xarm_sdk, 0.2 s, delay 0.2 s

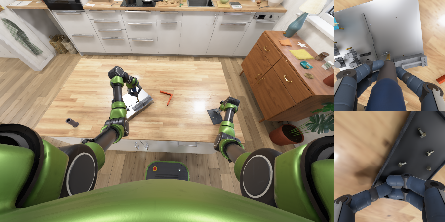R 611 -416 4, 2 29 -96, -73 66 19, 0, tips 0 -5 127, 12 5 129, -12 4 129. L 668 278 165, 0 1 -100, 45 -89 0, 19, tips 0 18 145, 12 -17 146, -12 -19 146. Base. Camera 102 3 876, 50 2 -87, 4 -100 0
right.set_servo_cartesian([611.4, -416.3, 3.7, 169.0, 12.9, -134.3])
right.set_gripper_position(0)
right.move_thumb(0.0, -4.8, 127.1)
right.move_index(11.5, 4.8, 128.8)
right.move_middle(-11.5, 4.0, 129.2)
left.set_servo_cartesian([668.2, 277.7, 164.6, -179.7, -0.4, 26.9])
left.set_gripper_position(127)
left.move_thumb(0.0, 17.5, 145.2)
left.move_index(11.5, -17.5, 145.7)
left.move_middle(-11.5, -19.5, 146.4)
base.move(0.0, 0.0, 0.0)

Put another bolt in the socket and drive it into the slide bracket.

right.set_servo_cartesian([611.3, -416.4, 2.8, 168.9, 13.0, -134.4])
right.move_thumb(0.0, -2.6, 125.9)
right.move_index(11.5, 3.0, 128.5)
right.move_middle(-11.5, 2.7, 128.4)
left.set_servo_cartesian([667.4, 276.7, 164.0, -179.7, -0.4, 26.9])
left.set_gripper_position(29)
left.move_thumb(0.0, -8.6, 133.1)
left.move_index(11.5, 3.6, 136.7)
left.move_middle(-11.5, 6.3, 134.6)
base.move(0.1, 0.0, 0.0)
